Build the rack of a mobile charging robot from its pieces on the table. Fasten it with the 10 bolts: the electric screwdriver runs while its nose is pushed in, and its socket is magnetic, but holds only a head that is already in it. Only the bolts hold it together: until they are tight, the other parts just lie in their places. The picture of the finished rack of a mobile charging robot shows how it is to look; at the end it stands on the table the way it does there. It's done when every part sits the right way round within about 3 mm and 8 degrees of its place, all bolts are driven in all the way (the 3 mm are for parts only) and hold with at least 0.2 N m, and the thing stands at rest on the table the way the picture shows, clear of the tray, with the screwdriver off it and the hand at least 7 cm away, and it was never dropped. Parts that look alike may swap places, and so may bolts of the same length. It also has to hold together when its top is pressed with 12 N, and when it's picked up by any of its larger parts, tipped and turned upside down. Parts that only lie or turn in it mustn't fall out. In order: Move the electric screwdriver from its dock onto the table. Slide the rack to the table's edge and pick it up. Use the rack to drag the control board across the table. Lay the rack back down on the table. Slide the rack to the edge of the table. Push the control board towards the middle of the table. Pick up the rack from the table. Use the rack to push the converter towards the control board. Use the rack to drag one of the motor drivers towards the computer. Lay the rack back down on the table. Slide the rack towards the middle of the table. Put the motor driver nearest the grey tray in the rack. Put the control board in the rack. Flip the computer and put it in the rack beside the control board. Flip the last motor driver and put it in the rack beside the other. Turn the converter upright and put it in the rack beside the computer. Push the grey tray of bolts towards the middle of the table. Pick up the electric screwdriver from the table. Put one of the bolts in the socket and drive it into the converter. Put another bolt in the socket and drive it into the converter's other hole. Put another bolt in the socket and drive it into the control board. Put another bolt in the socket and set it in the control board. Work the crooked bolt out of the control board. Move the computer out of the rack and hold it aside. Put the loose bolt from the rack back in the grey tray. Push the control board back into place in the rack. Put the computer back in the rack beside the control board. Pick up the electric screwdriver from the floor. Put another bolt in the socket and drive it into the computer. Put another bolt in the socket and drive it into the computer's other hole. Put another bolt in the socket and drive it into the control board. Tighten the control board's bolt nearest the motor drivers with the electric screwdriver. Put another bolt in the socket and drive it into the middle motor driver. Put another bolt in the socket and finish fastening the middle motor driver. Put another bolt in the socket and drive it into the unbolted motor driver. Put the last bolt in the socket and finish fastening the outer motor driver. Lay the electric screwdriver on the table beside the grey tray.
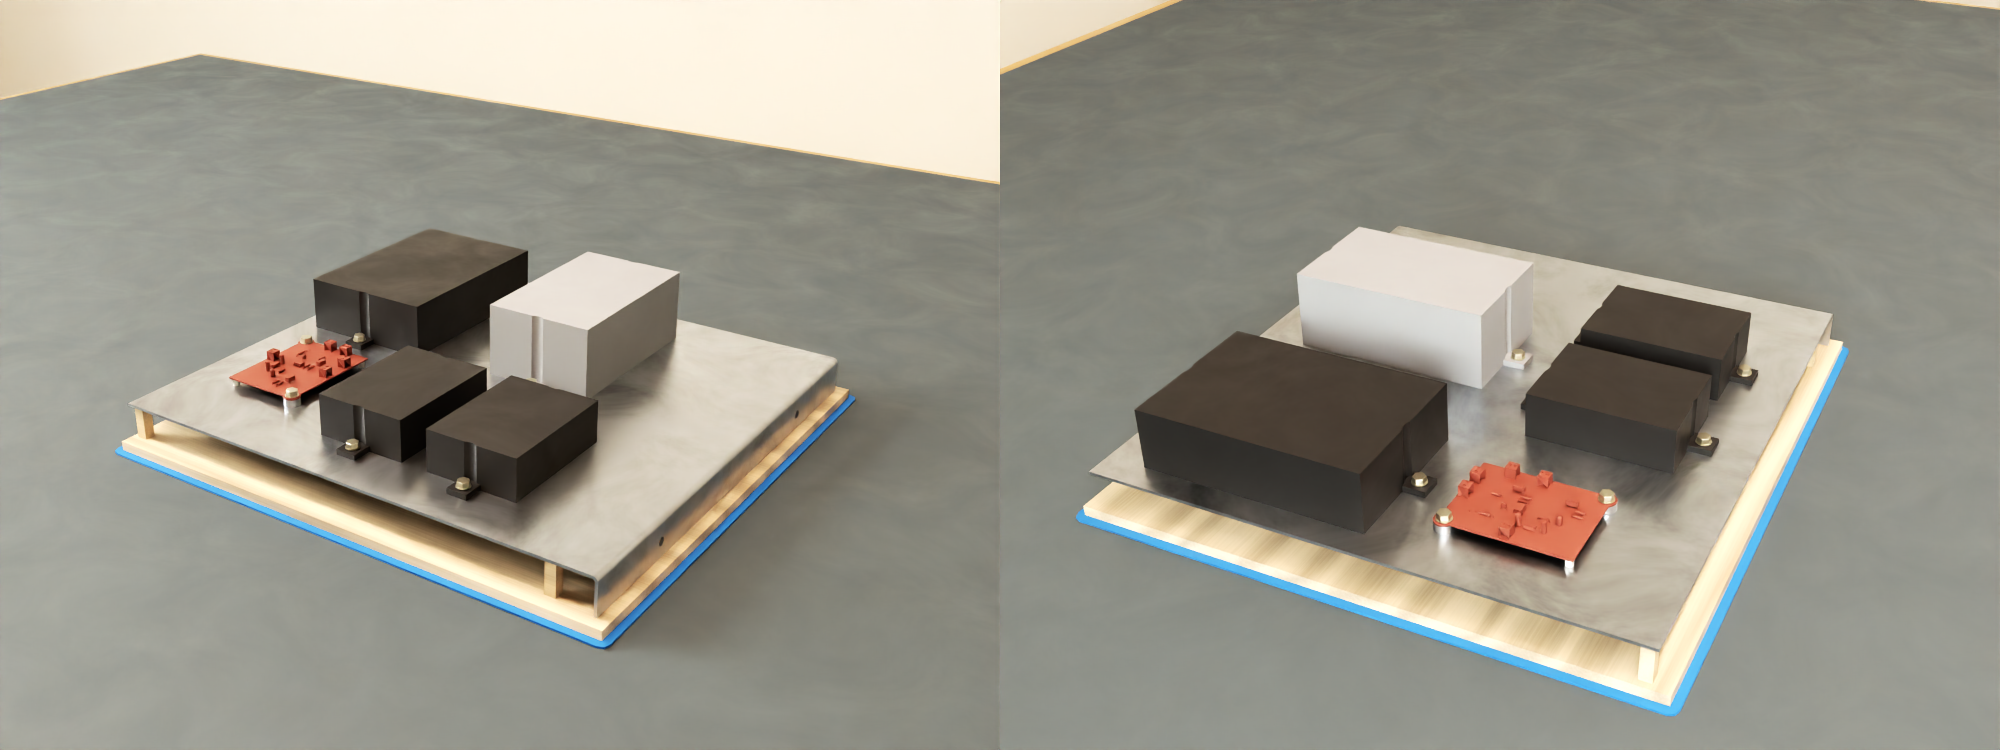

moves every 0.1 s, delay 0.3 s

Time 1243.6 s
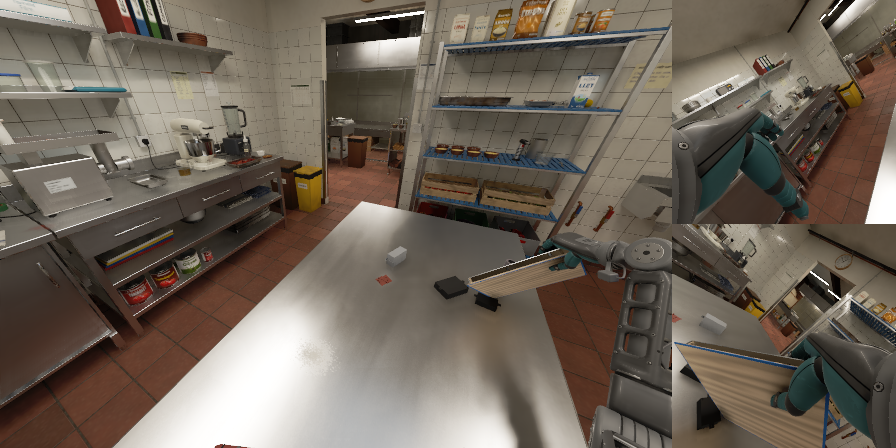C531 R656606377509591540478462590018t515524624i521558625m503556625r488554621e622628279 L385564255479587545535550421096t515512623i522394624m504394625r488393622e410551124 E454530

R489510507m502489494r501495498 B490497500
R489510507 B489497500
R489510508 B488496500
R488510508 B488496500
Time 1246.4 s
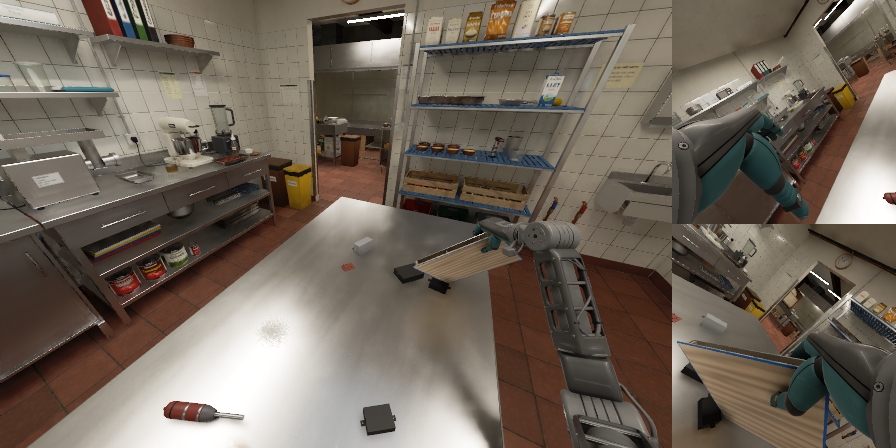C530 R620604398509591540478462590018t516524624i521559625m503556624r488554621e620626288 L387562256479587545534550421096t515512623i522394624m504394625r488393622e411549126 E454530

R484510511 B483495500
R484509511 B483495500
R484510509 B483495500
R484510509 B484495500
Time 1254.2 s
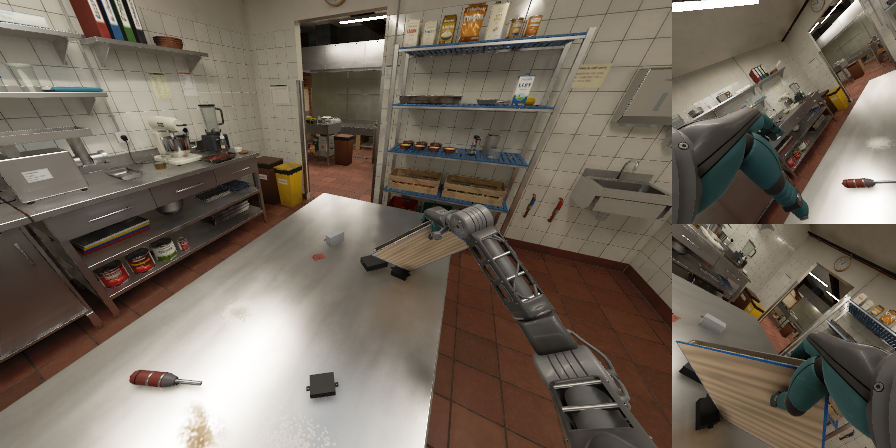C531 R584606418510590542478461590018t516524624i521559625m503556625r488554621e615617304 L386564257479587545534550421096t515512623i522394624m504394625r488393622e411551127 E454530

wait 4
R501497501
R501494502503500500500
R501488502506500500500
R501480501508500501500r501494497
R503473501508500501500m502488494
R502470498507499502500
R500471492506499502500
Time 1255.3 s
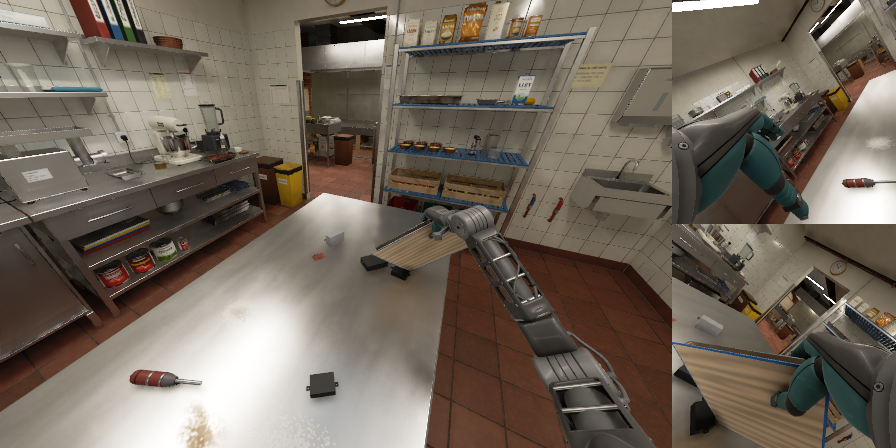C531 R584604418510588545478457588018t516524624i521559626m503557625r488554622e615618304 L386564257479587545534550421096t515512623i522394624m504394625r488393622e411551127 E454530

R496480484504497502500
R492490478502494502500m501487493
R490496475501492501500
R489497474502492501500t503545479
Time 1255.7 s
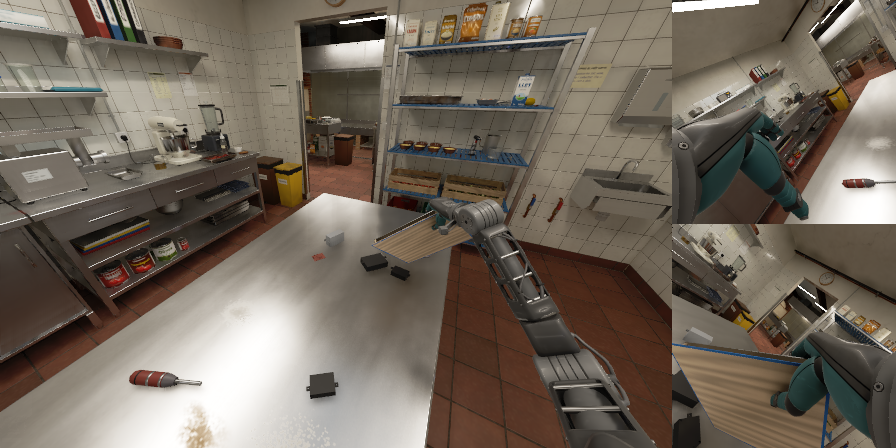C530 R584594415507585552479450584018t516524624i521559626m504557625r488555622e613618302 L385563257479587545534550420096t515512623i522394624m504394625r488393622e408551127 E454530

R489497474502492501500
R490498474502492501500
R489498474502492501500
R488500475502492501500e501512486
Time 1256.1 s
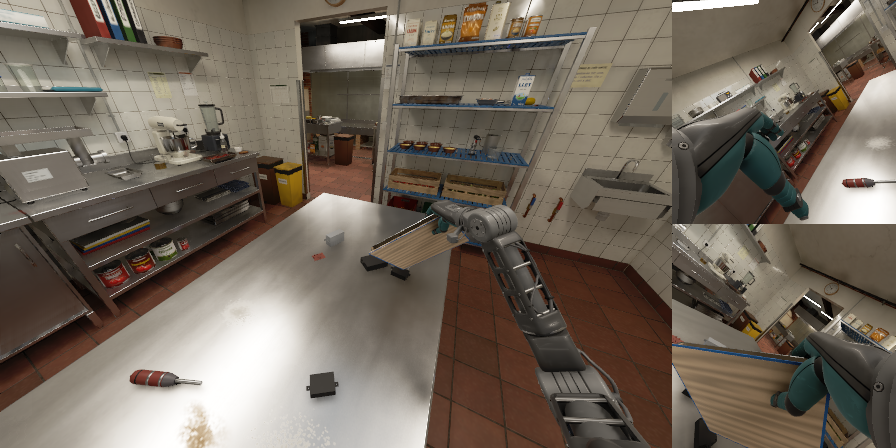C531 R580594406500585553470449581019t516524624i521559626m505557625r488555622e614623299 L386564257479587545534550421096t515512623i522394624m504394625r488393622e411551127 E454530

R487501475502492501500
R488502475502492501500
R488503474502492501500
R488504475503491501500
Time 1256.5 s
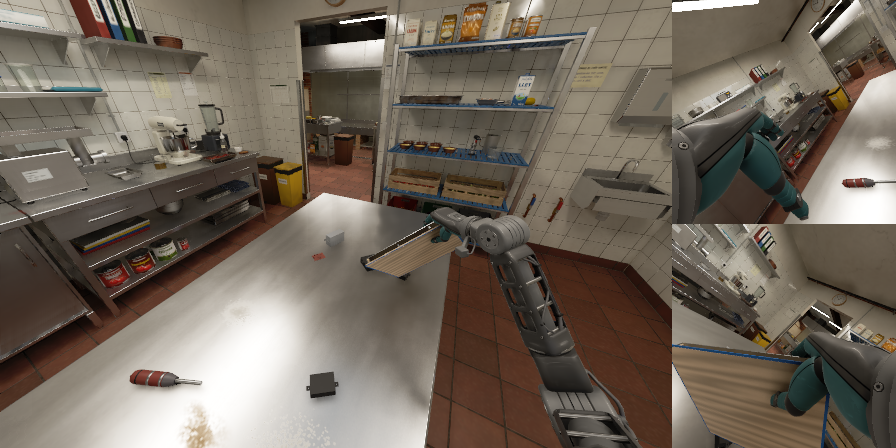C531 R575595395493584554462448577019t516524624i521559626m505557625r488555622e614629294 L386564257479587545534550421096t515512623i522394624m504394625r488393622e411551127 E454530

R489503478503492501500
R490502482502493501500
R494500489t504545479m500486492r500492496
hold
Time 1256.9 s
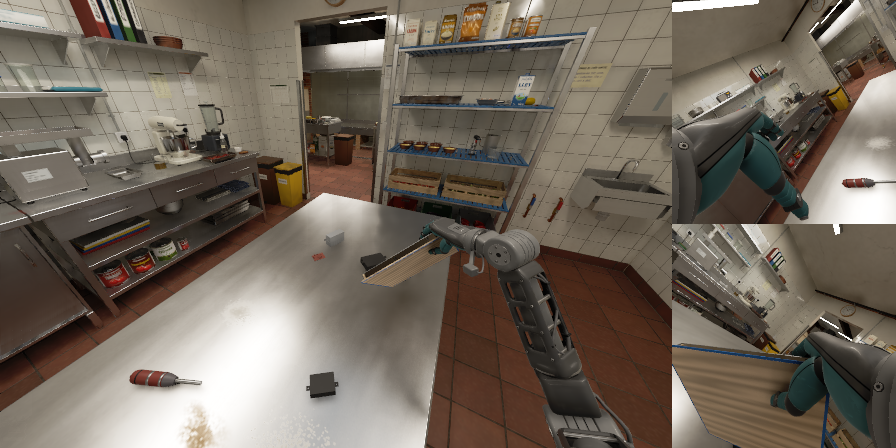C531 R569598384486583554454446570019t516524624i521559626m505557626r488555622e614635287 L386564257479587545534550421096t515512623i522394624m504394625r488393622e411551127 E454530

Ri498474487
R501496501502500501500r502491496
hold
hold
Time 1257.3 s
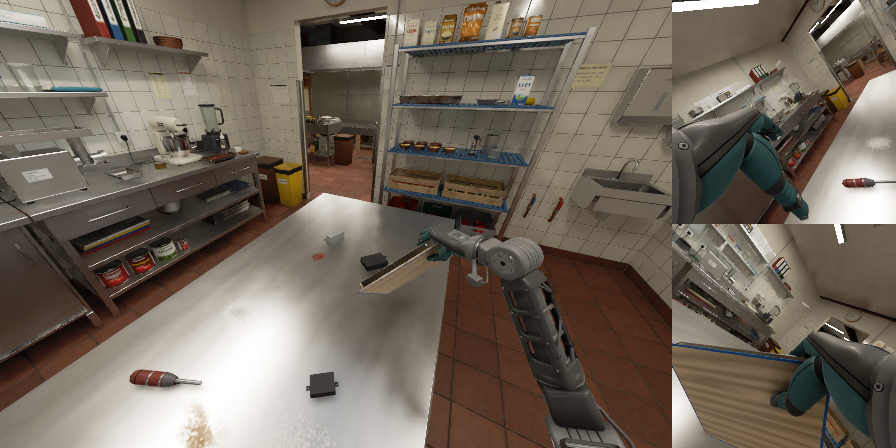C531 R567599380484583553450446568019t516524624i521559626m505557626r487555622e613637284 L386564257479587545534550421096t515512623i522394624m504394625r488393622e411551127 E454530

Rr501492496
hold
R500497501501500501500
hold
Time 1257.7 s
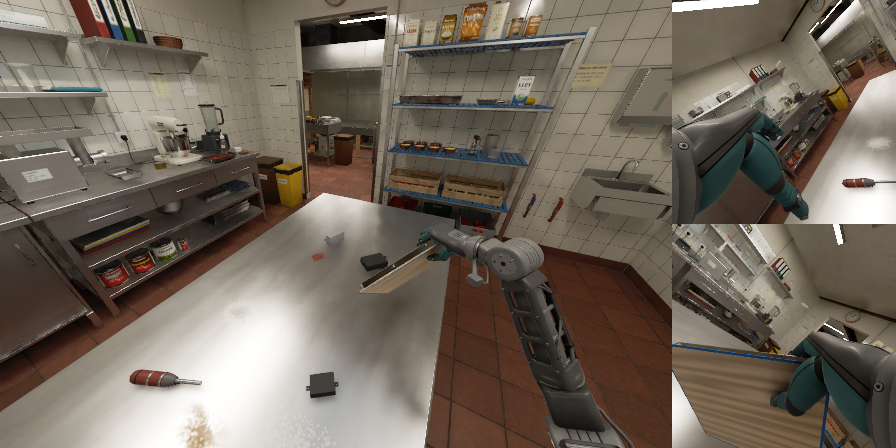C531 R567599380483583554451446568019t516524624i522559626m505557626r488556622e613638284 L386564257479587545534550421096t515512623i522394624m504394625r488393622e411551127 E454530

hold
hold
hold
hold
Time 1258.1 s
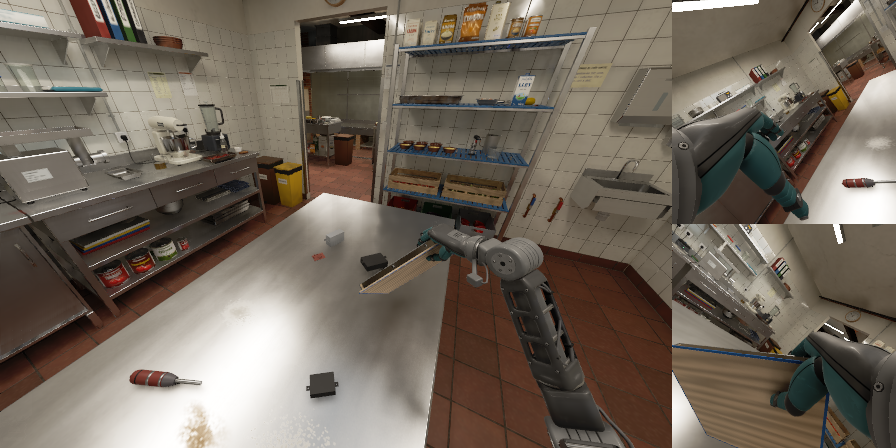C531 R567599380483583554451446568019t516524624i522559626m505557626r488556622e613638284 L386564257479587545534550421096t515512623i522394624m504394625r488393622e411551127 E454530

hold
Rt504545479
hold
hold
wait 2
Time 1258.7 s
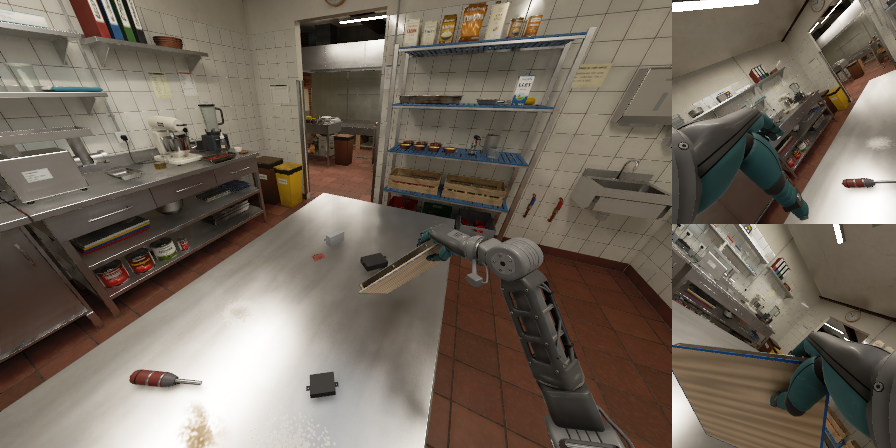C531 R567599380483583554451446568019t516524624i522559626m505557626r488556622e613638284 L386564257479587545534550421096t515512623i522394624m504394625r488393622e411551127 E454530

Rt505545479
hold
Rm500485491r500491496
hold
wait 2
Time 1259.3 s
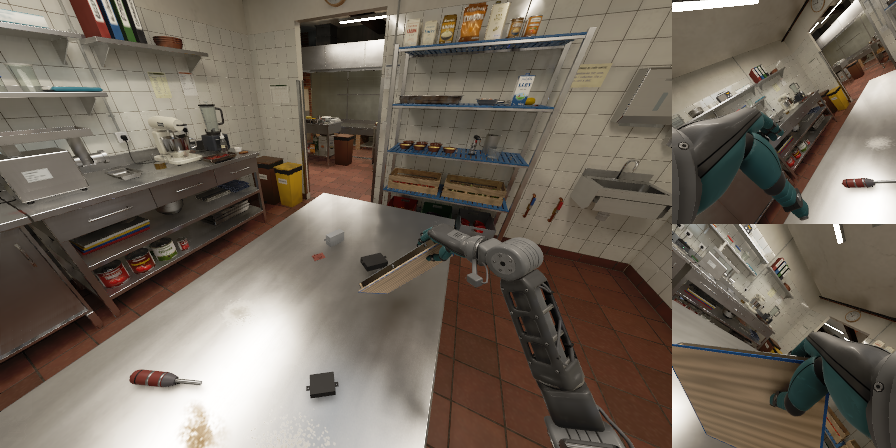C531 R567599380483583554451446568019t517524624i522559626m505557625r488555622e613638284 L386564257479587545534550421096t515512623i522394624m504394625r488393622e411551127 E454530

Rr502491496
hold
hold
Rr500492496
Rt503545480
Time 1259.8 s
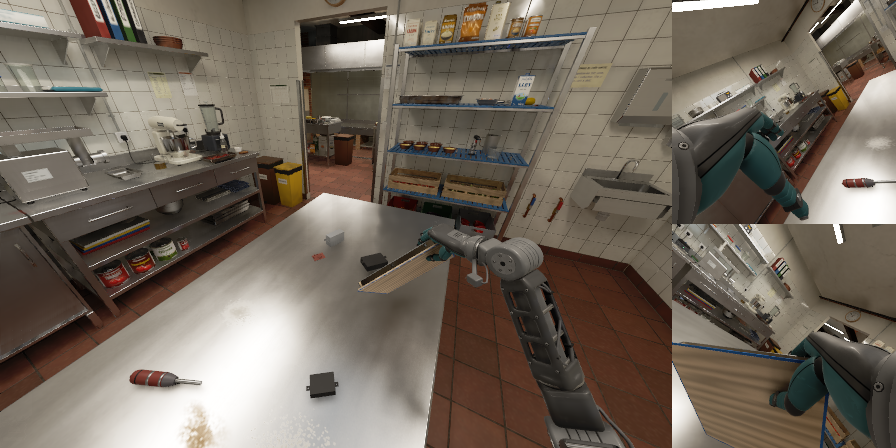C531 R567599380483583554451446568019t518524624i522559626m505557625r488554621e613638284 L386564257479587545534550421096t515512623i522394624m504394625r488393622e411551127 E454530

hold
Rr501491496
hold
Rt502545479r502491496
hold
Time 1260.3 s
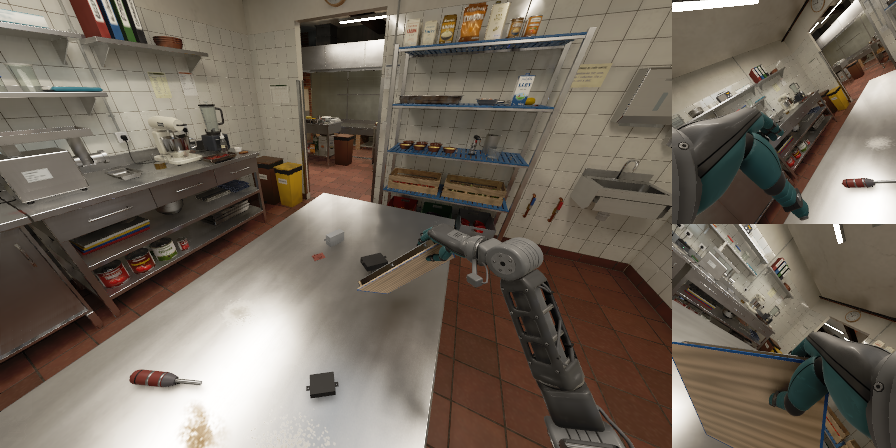C531 R567599380483583554451446568019t518524624i522559626m505556625r487554621e613638284 L386564257479587545534550421096t515512623i522394624m504394625r488393622e411551127 E454530

hold
hold
Rt502545480r501492496
hold
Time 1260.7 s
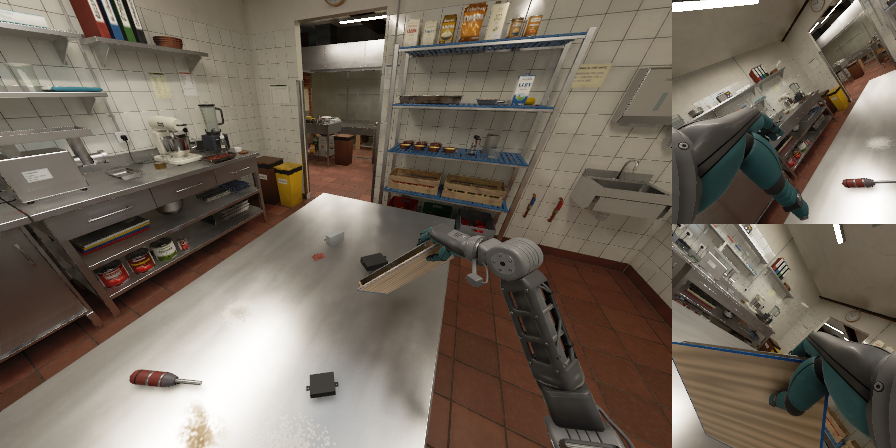C531 R567599380483583554451446568019t518524624i522559626m505556625r489554622e613638284 L386564257479587545534550421096t515512623i522394624m504394625r488393622e411551127 E454530

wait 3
R501497500502500501500
R501502499503501501500
R501508498503502501500
R501512497503502501500
R502512497504502501500
R503511497504503501500
R502509497
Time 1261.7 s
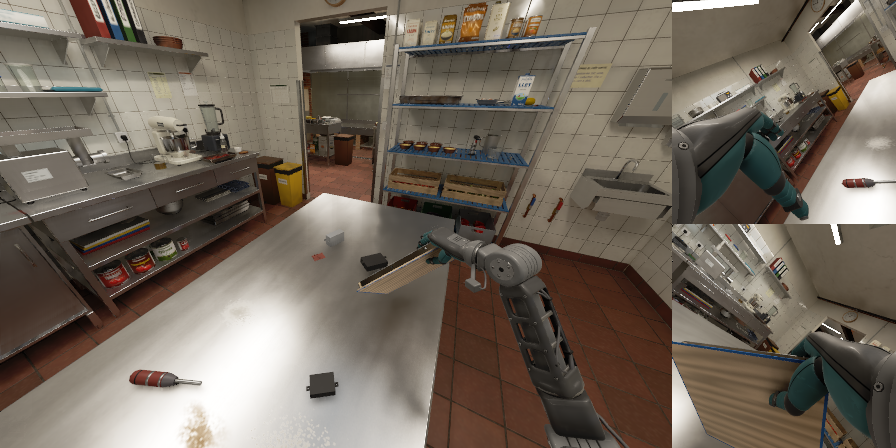C531 R567602380484582555452444568019t518524624i522559626m505556625r489554622e612640281 L386564257479587545534550421096t515512623i522394624m504394625r488393622e411551127 E454530

R501505498500501499500t501545480
R501502499497500498500
R501501501495500498500
R501502500495500498500
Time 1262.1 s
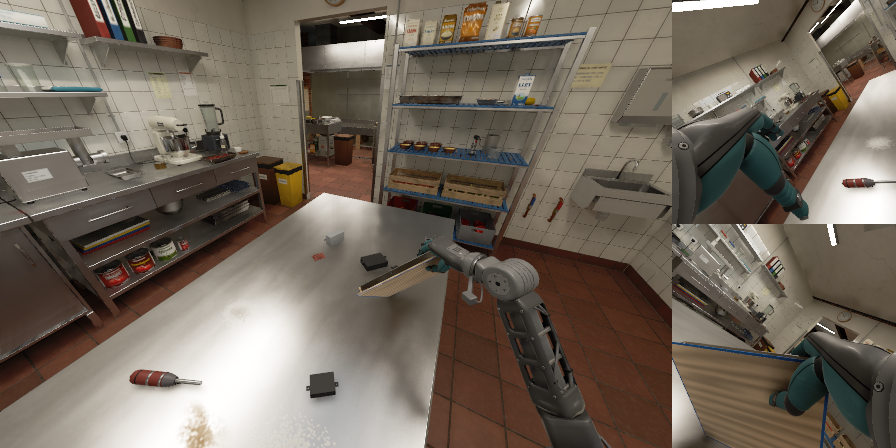C531 R568607378485580558454442568018t518524624i522559626m505556625r489554621e610644275 L386564257479587545534550421096t515512623i522394624m504394625r488393622e411551127 E454530

hold
hold
hold
hold
